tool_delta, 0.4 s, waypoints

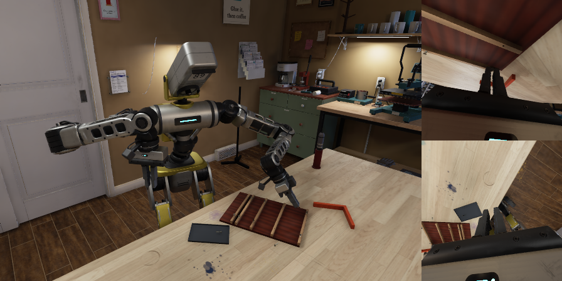R -187 424 721, 0 100 0, -98 0 19, 11. L 352 626 908, 54 82 -19, 31 1 95, 6. Base. Camera 679, 0 36 93, 100 0 0

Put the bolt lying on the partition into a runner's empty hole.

R500500500 L503502482501556494494 B500500501
